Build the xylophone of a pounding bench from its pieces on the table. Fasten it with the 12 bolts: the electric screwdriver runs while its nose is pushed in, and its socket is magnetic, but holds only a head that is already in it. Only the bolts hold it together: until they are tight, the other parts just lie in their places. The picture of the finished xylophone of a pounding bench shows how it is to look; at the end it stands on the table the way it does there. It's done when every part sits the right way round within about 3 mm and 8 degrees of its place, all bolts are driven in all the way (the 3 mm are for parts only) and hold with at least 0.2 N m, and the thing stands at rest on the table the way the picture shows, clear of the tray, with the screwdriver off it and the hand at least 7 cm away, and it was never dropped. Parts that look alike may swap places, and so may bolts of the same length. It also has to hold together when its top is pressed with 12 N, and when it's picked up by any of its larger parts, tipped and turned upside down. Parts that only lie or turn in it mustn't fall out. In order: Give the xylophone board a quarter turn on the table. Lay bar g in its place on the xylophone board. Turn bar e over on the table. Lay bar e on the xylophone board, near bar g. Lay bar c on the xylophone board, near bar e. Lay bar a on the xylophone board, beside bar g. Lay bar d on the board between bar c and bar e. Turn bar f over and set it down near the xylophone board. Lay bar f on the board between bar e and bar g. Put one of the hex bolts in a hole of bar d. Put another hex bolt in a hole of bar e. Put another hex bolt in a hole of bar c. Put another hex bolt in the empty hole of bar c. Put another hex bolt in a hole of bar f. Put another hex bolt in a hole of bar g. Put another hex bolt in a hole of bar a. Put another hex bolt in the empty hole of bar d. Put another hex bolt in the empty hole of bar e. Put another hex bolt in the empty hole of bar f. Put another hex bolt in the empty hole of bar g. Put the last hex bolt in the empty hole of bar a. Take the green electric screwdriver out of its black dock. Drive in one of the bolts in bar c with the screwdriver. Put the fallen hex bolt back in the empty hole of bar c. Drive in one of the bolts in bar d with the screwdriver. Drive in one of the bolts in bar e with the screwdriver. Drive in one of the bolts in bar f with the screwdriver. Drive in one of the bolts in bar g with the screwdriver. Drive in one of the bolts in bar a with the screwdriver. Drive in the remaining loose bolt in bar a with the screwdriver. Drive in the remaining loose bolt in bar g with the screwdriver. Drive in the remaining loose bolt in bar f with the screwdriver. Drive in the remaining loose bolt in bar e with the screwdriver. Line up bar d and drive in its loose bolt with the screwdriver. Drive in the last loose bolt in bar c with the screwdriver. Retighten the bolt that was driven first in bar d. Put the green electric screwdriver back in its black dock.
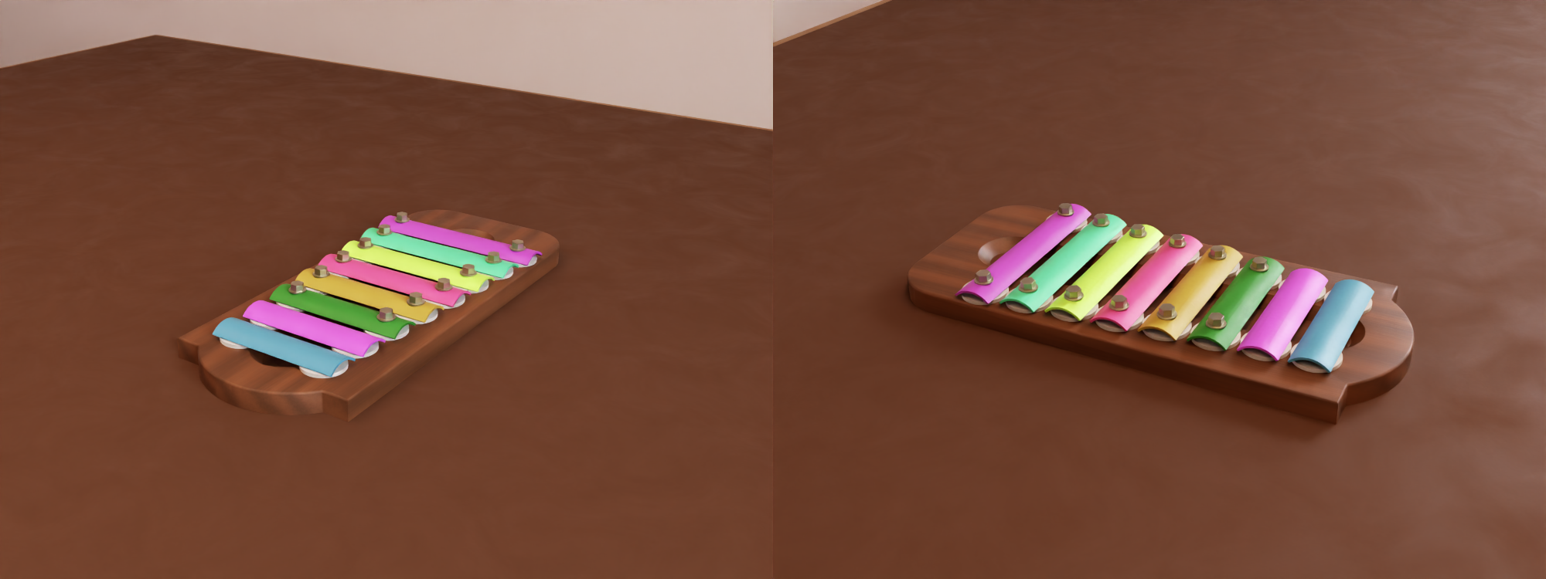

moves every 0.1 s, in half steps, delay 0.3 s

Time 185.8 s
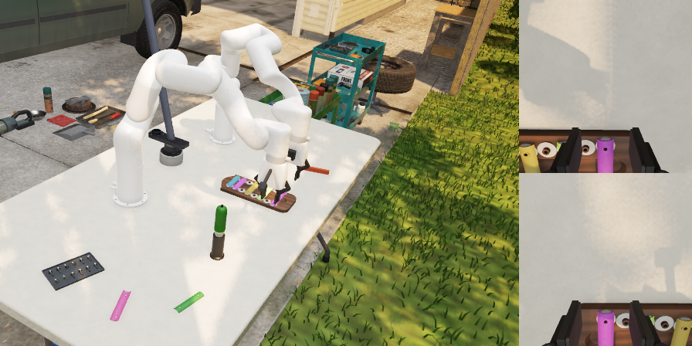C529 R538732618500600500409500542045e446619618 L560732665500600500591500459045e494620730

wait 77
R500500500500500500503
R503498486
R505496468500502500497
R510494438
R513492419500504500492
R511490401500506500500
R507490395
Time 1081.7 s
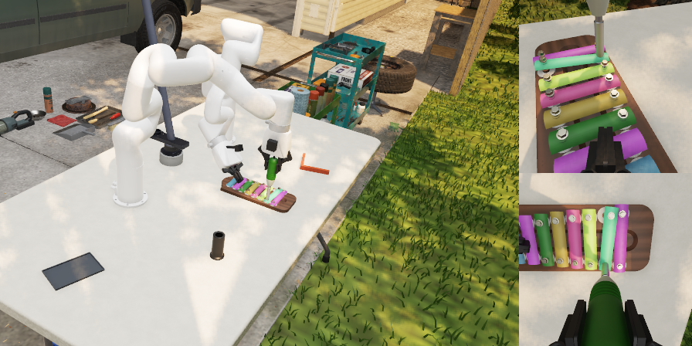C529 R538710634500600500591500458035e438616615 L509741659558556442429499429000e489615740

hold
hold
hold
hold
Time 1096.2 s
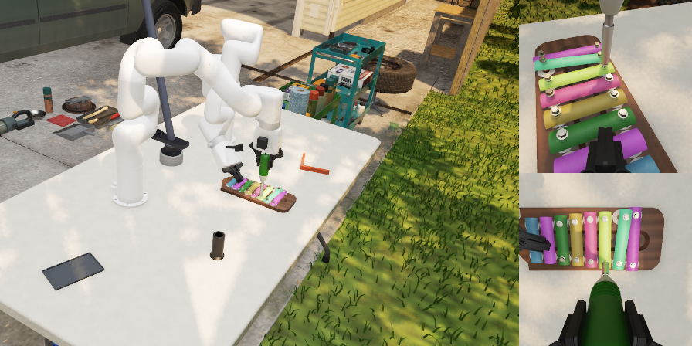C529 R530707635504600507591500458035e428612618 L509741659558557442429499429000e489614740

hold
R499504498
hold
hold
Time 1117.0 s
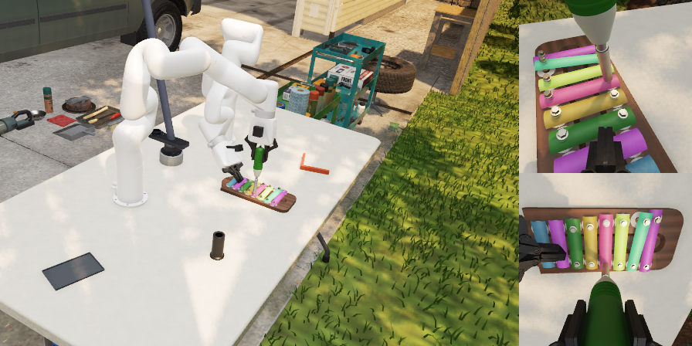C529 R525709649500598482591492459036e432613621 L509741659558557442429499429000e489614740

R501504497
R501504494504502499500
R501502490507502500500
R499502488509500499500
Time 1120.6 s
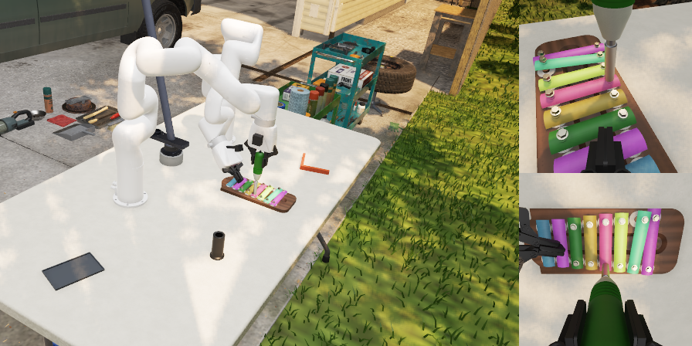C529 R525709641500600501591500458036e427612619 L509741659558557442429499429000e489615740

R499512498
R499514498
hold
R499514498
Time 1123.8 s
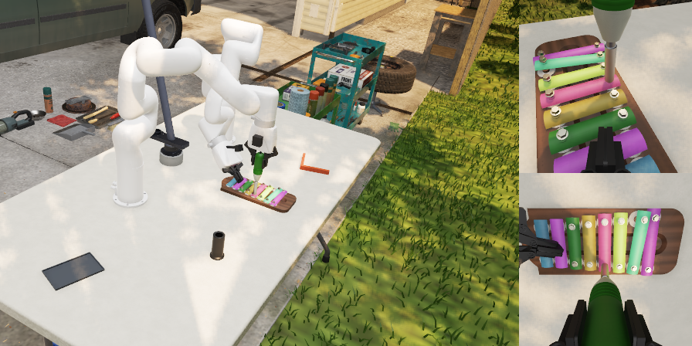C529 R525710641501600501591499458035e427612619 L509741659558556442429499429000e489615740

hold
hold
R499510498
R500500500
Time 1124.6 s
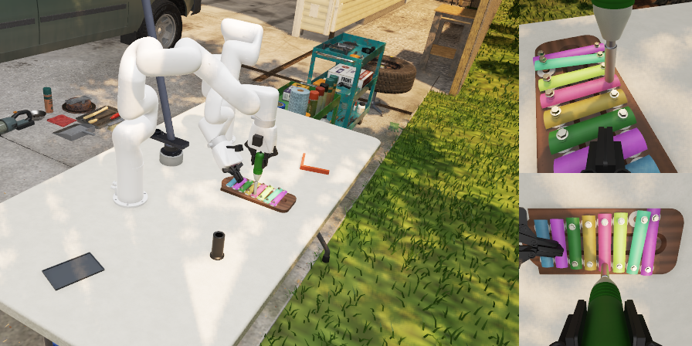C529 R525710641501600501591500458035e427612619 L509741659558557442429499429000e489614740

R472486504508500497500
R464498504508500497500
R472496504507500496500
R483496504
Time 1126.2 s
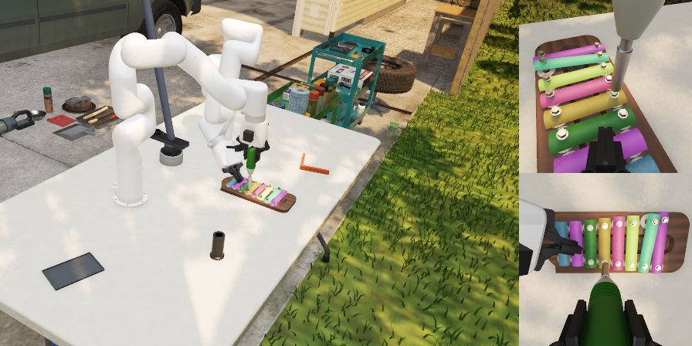C529 R518706643505600507591499458035e415610623 L509741659558557442429499429000e489614740

R500502500
R501502502
R501502502
R501502502498500501500
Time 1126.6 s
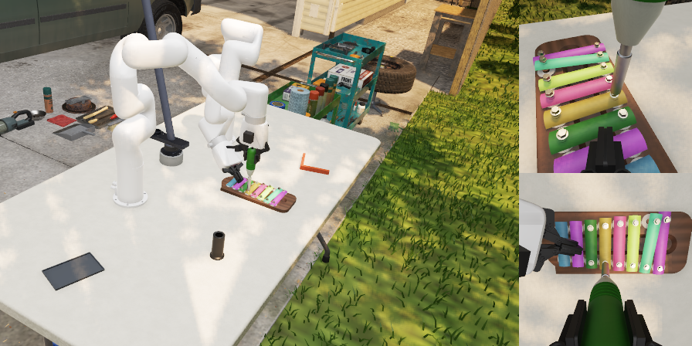C529 R518707643504600507591500458035e416610623 L509741659558557442429499429000e489614740

R501502502
R499502503
R499502503498500501500
R502500503496500501500
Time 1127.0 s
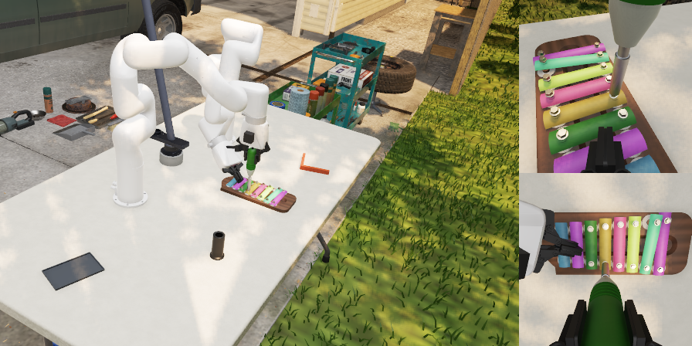C529 R518707643503600507591500458035e417610623 L509741659558557442429499429000e489614740

hold
R501500502
R501500502497500499500
R502502503496500501500
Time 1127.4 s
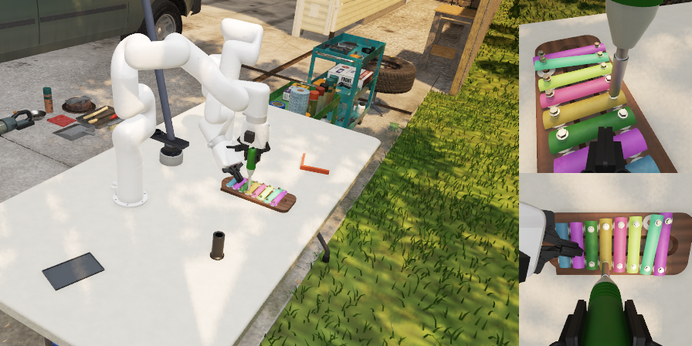C529 R518707644502600506591500458035e418610623 L509741659558557442429499429000e489614740

R502502503
R501502502
R501502502497500499500
R502502503
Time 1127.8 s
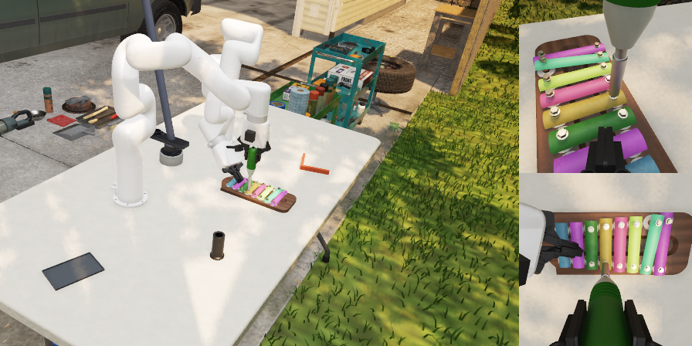C529 R518707644502600504591500458035e419610622 L509741659558557442429499429000e489614740

R502502503497500499500
R502502503498500501500
R502502503497500499500
R501500502497500499500
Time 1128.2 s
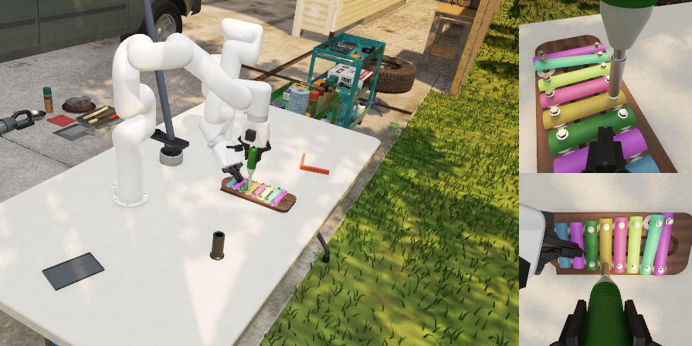C529 R519707645501600503591500458035e420610622 L509741659558557442429499429000e489614740

R502500503497500499500
hold
R502500503498500501500
R502500503498500501500
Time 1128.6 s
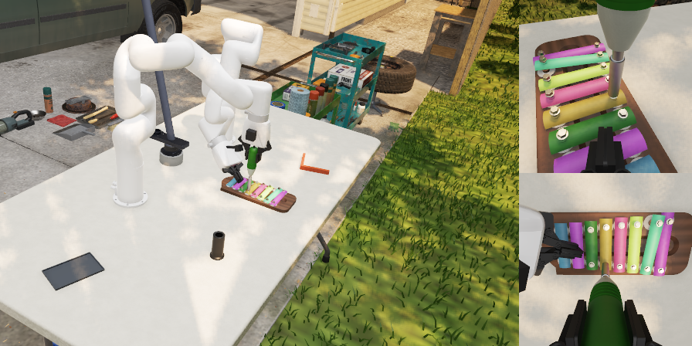C529 R519707645501600501591500458035e421611622 L509741659558557442429499429000e489614740

R502500503497500499500
R501500504
R502500503497500499500
R503500505
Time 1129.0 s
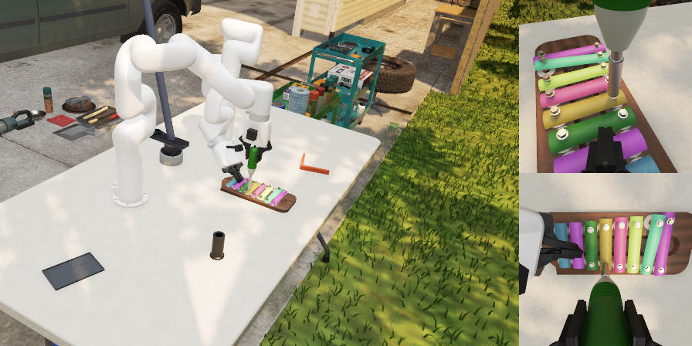C529 R519707646499600500591501458035e422611622 L509741659558557442429499429000e489614740

hold
R502500503500500500500
R503500505
R503500505500500500500
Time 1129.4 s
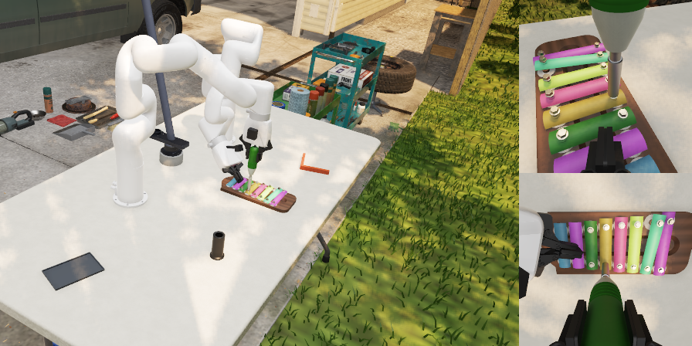C529 R519707647499600498591500458035e423611622 L509741659558557442429499429000e489614740

R502500503499500498500
R502500503
R502500503500500500500
R503500505500500500500
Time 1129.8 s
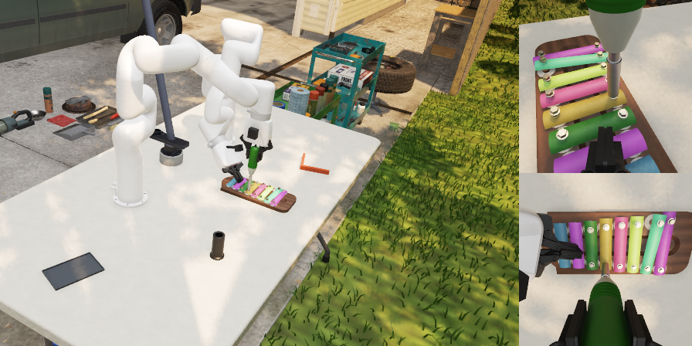C529 R520707647498600496591501458035e424611621 L509741659558557442429499429000e489614740

R503500505
hold
hold
hold
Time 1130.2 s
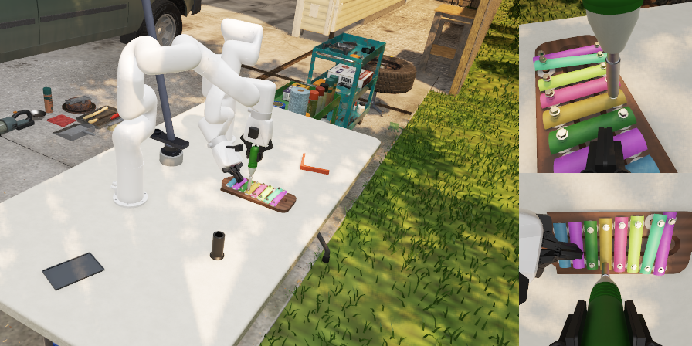C529 R520707648497600495591500458035e425611621 L509741659558557442429499429000e489614740

hold
hold
hold
hold
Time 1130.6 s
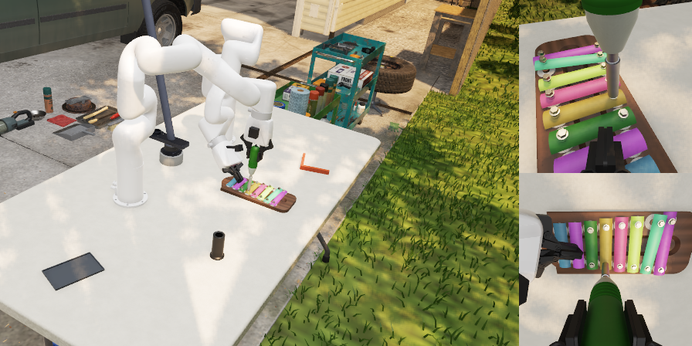C529 R520707648497600495591501458035e426612621 L509741659558557442429499429000e489614740

hold
hold
hold
hold
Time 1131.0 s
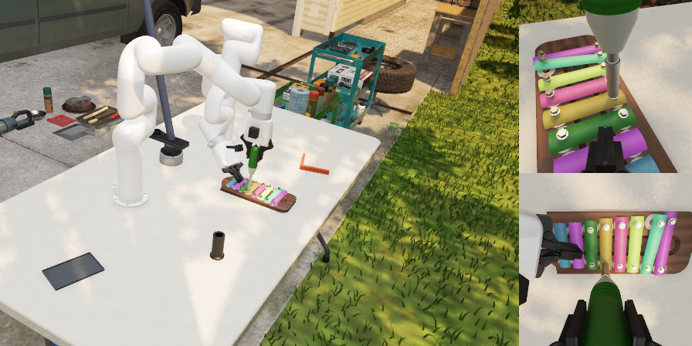C529 R520707648497600495591501458035e426612621 L509741659558557442429499429000e489614740

hold
hold
hold
hold
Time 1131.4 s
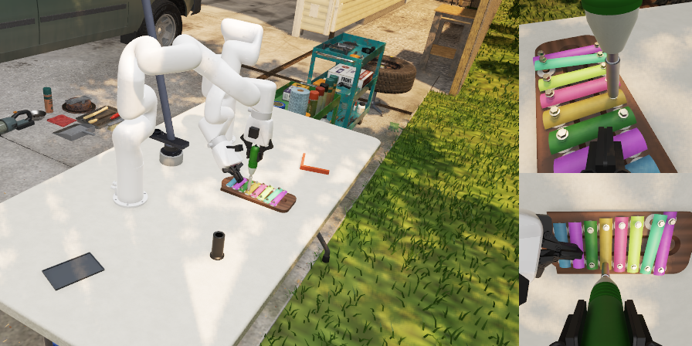C529 R520707648497600495591501458035e426612621 L509741659558557442429499429000e489614740

hold
hold
hold
hold
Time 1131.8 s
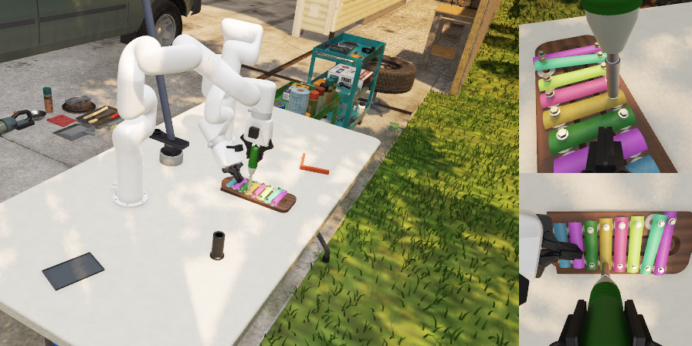C529 R520707648497600495591501458035e426612621 L509741659558557442429499429000e489614740

hold
hold
hold
hold
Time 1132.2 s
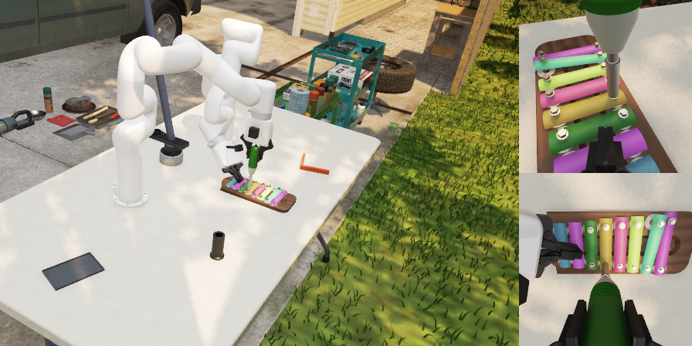C529 R520707648497600495591501458035e426612621 L509741659558557442429499429000e489614740

hold
hold
hold
hold
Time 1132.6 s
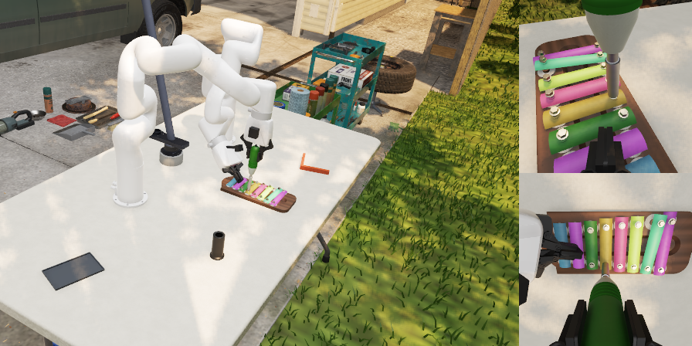C529 R520707648497600495591501458035e426612621 L509741659558557442429499429000e489614740

hold
hold
hold
hold
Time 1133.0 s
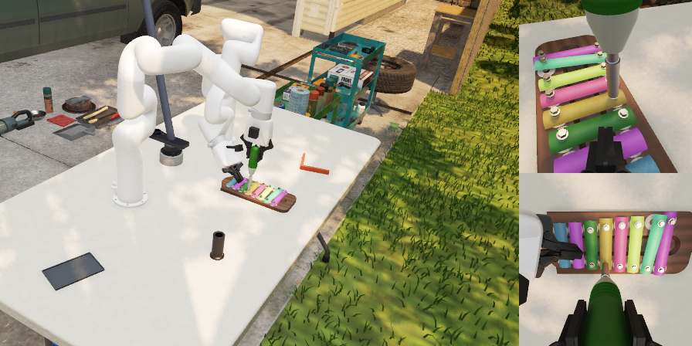C529 R520707648497600495591501458035e426612621 L509741659558557442429499429000e489614740

hold
hold
hold
hold
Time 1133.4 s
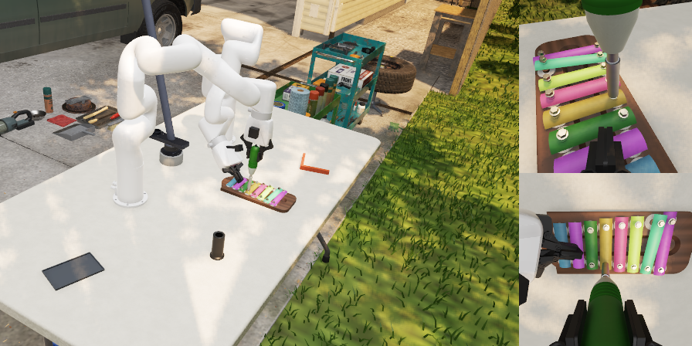C529 R520707648497600495591501458035e426612621 L509741659558557442429499429000e489614740

hold
hold
hold
hold
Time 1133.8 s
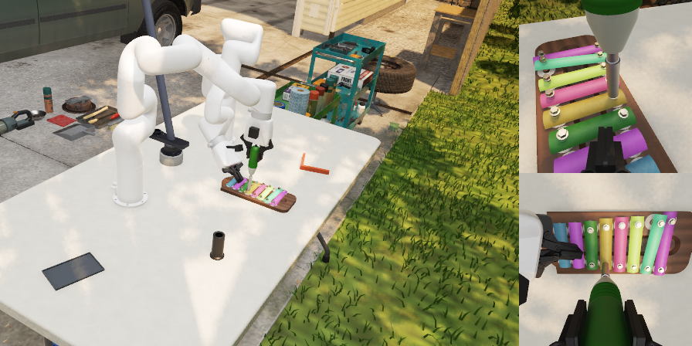C529 R520707648497600495591501458035e426612621 L509741659558557442429499429000e489614740

hold
hold
hold
hold
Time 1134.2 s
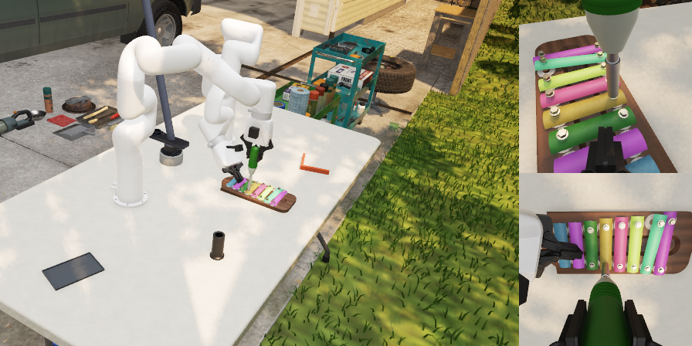C529 R520707648497600495591501458035e426612621 L509741659558557442429499429000e489614740

hold
hold
hold
hold
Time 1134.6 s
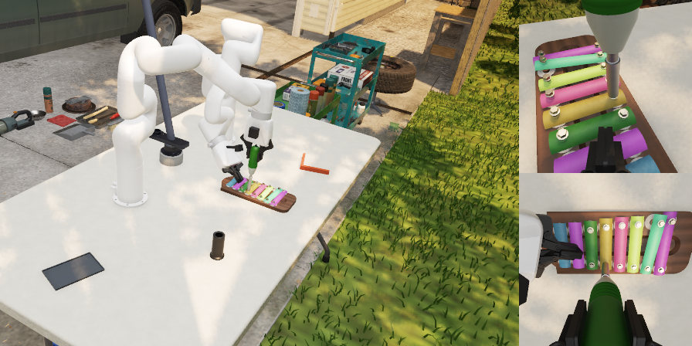C529 R520707648497600495591501458035e426612621 L509741659558557442429499429000e489614740

hold
hold
hold
hold
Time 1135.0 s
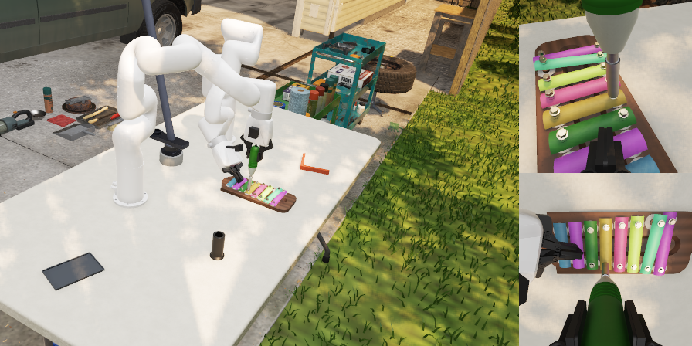C529 R520707648497600495591501458035e426612621 L509741659558557442429499429000e489614740

R503502505499500498500
R506504508496500501500
R507508510494500502500
R506510508494500502500
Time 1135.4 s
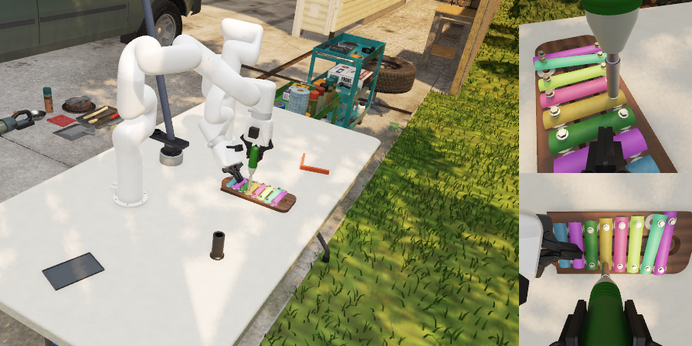C529 R520707648497600494591500458035e426612621 L509741659558557442429499429000e489614740

R503510505496500501500
hold
hold
hold
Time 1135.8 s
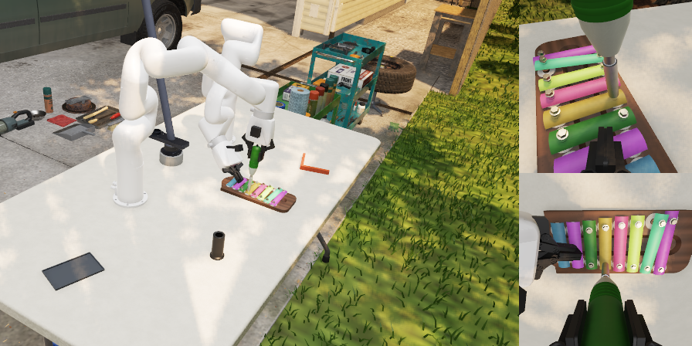C529 R521708650494599489591500458035e430613620 L509741659558557442429499429000e489614740

hold
hold
hold
hold
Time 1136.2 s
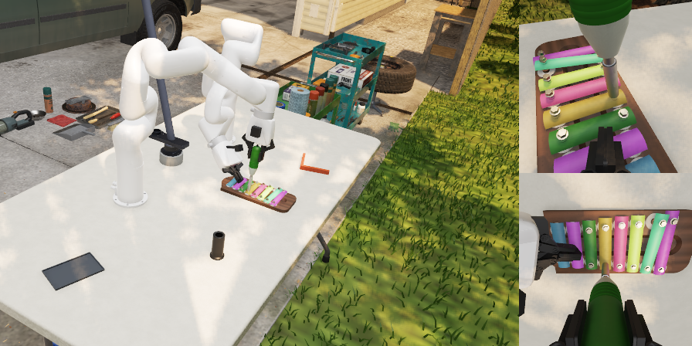C529 R521709650494599488591500458035e431613620 L509741659558557442429499429000e489614740

hold
R498504497505500497500
R496502493507500496500
R495502489508500494500
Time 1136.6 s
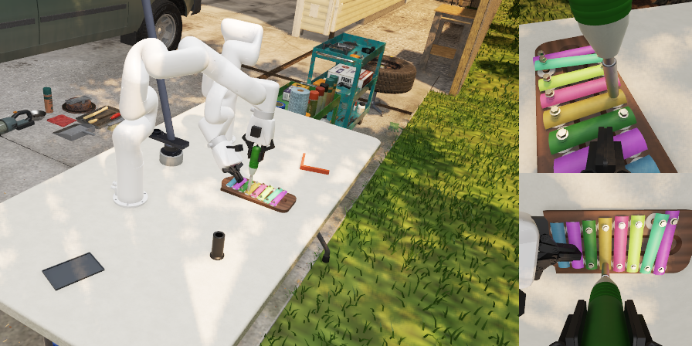C529 R521709650494599488591500458035e431613620 L509741659558557442429499429000e489614740

R495502489509500496500
R495502489509500496500
R495502489507500496500
R493500490507500496500
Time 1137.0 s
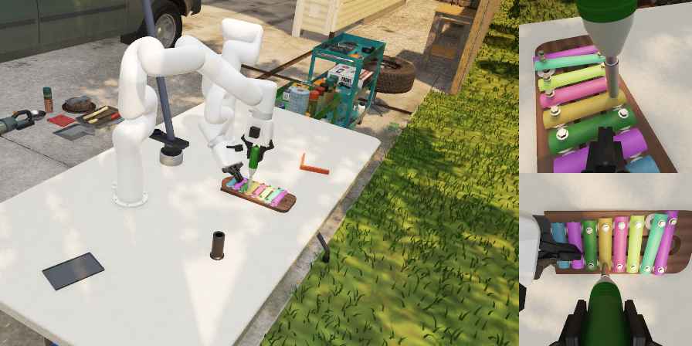C529 R520708649496600492591500458035e428612621 L509741659558557442429499429000e489614740

R494500487508500497500
R494500487508500497500
R494500492505500497500
R497502495503500498500
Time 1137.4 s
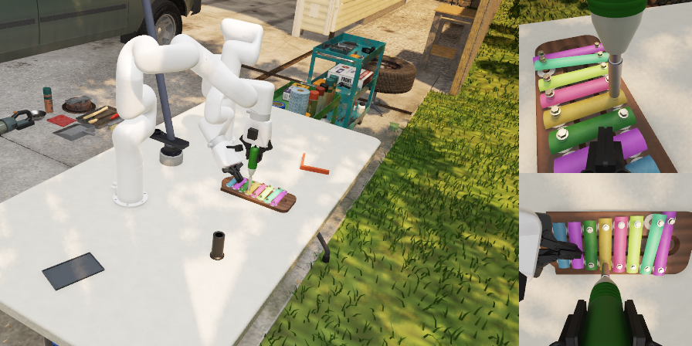C529 R519708647499600498591500458035e424611621 L509741659558557442429499429000e489614740

R498506497
R499508498
R499510498
R500510500
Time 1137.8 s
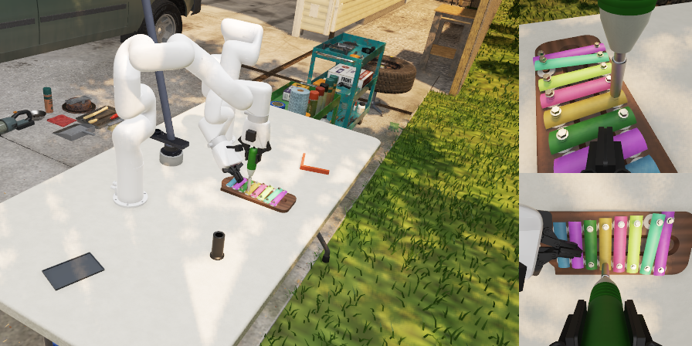C529 R519708645501600501591500458035e421611622 L509741659558557442429499429000e489614740

hold
R497510499
R497510499
R497510499
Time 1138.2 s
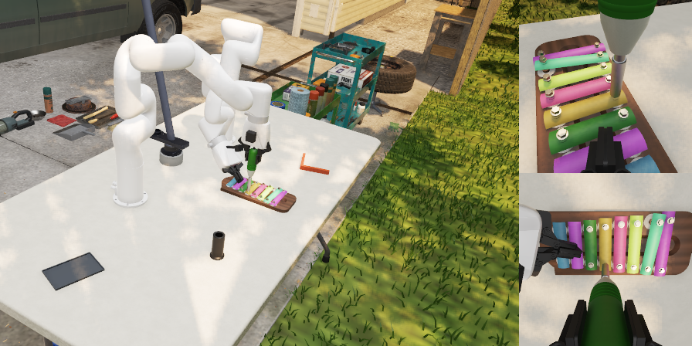C529 R519709645500600501591500458035e421611622 L509741659558557442429499429000e489614740

hold
R497512499
hold
hold
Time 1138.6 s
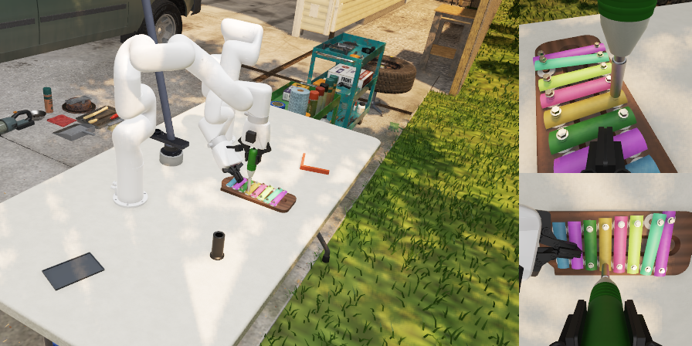C529 R519709645501600501591500458035e421611622 L509741659558557442429499429000e489614740

R497512499
hold
hold
R497512499
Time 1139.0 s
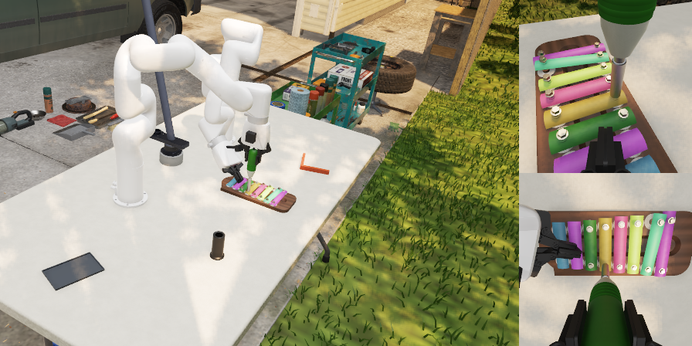C529 R519709645501600501591500458035e421611622 L509741659558557442429499429000e489614740

hold
R497512499
R497512499
R497514499
